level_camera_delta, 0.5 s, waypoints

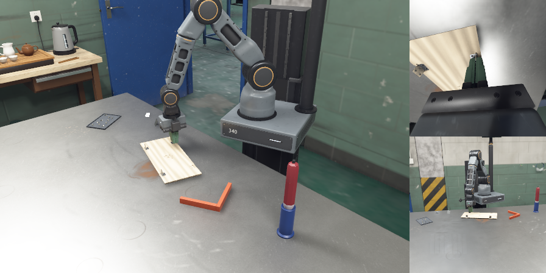R -133 684 1279, 4 100 1, 91 -4 41, 0. Base. Camera 1477, -1 47 88, 100 2 0

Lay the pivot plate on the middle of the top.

R498502501500500500511 B500500500
